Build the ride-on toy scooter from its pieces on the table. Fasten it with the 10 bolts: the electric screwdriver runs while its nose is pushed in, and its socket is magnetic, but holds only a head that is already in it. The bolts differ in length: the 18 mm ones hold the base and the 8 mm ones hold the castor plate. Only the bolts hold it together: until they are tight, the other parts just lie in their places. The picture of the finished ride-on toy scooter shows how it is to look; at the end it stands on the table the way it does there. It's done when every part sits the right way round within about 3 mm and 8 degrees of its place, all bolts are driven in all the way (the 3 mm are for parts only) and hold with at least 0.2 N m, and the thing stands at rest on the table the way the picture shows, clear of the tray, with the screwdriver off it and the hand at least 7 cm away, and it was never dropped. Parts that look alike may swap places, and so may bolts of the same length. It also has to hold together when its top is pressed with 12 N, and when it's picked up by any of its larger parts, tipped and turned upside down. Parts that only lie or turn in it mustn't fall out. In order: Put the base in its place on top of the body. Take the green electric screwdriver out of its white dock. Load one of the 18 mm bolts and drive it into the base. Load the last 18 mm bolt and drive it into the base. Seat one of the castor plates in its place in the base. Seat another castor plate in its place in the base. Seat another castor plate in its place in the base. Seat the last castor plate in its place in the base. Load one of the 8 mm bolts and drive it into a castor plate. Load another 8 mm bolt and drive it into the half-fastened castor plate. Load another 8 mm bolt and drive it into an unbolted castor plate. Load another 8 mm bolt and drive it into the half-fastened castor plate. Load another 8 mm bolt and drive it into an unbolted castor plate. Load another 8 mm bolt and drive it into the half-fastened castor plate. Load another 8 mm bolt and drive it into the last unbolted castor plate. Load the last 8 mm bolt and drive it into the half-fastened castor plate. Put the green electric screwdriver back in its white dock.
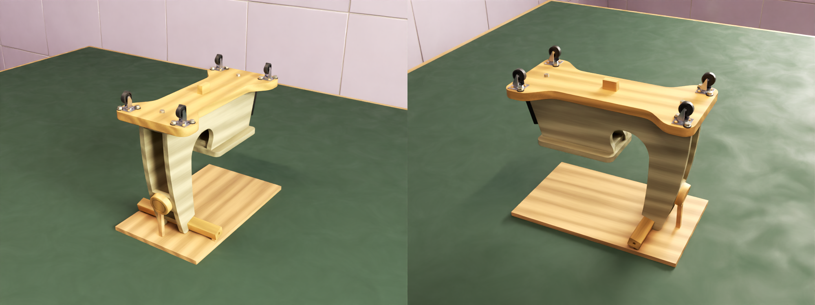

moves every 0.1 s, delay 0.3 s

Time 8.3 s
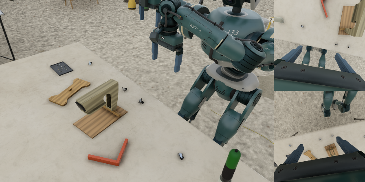C536 R516605539499600501561501421110e530568611 L527613450499600500438500579110e590590422

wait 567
R500496500 L500496500
R500489500e500489500 L500489500e500489500
R500481500e500480500 L500481500e500480499
R500476500e499474501 L500475500e500474499
R500472500e499471501 L500472500e500472499
R500469500e499467501 L500469500e500468499
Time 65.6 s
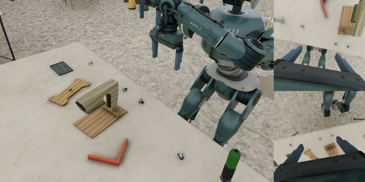C536 R516601539499600501561501421110e530566611 L527610450499600500438500579110e590588422

R500468500e498465501 L500468500e500467498
R500469500e496466502 L500469500e499469497
R500473500e495467503 L500473501e498472496
R500479500e494471504 L500478500e498477495
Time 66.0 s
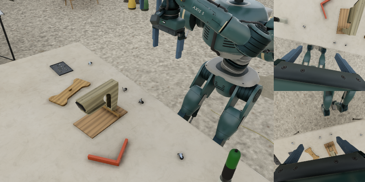C536 R516587539499600501561501421110e531552610 L527596450499600500438500579110e590572423

R500485501e493478504 L500485500e498484495
R500493501e493487504 L500493500
hold
hold
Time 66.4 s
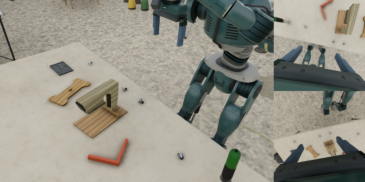C536 R516578539499600501561501421110e532544610 L527587450499600500438500579110e590564423

hold
hold
hold
hold
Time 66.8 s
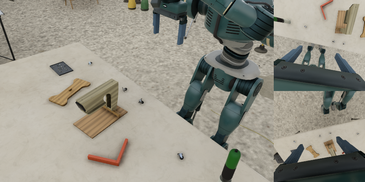C536 R516578540499600501561501421110e530541611 L527586450499600500438500579110e590561422

B501499500
B503495500
L499500500 B507490500
B511484500
B515479499
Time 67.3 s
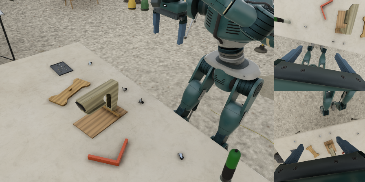C536 R515577540499600501561501421110e530541611 L527586450499600500438500579110e590561422

B518474499
B521470499
B523467500
B524465499
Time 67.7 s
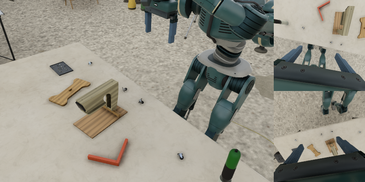C536 R507577542499600501561501421110e523540613 L518586453499600500438500579110e583561424

B525464499
B525463499
B525463500
B525464499
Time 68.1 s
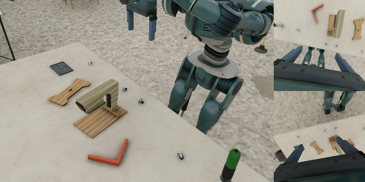C536 R490577548499600501561501421110e507541618 L501586458499600500438500579110e567561429

B524467499
B522470499
B519473500
B516476500
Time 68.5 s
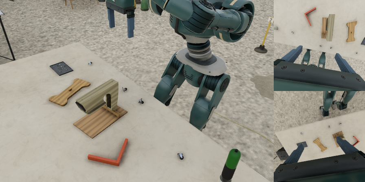C536 R470577555499600501560501420110e485541626 L481586465499600500439500579110e544561436

B512481500
B509486499
B506492499
hold
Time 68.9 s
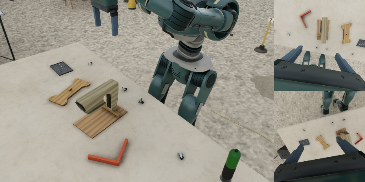C536 R459577558499600501560501420110e475541629 L470586468499600500439500579110e534561440

hold
hold
hold
hold
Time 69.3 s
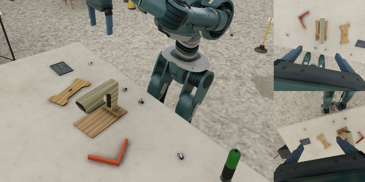C536 R455577559499600501560501420110e471541630 L466586469499600500439500579110e529561441

hold
hold
hold
hold
hold
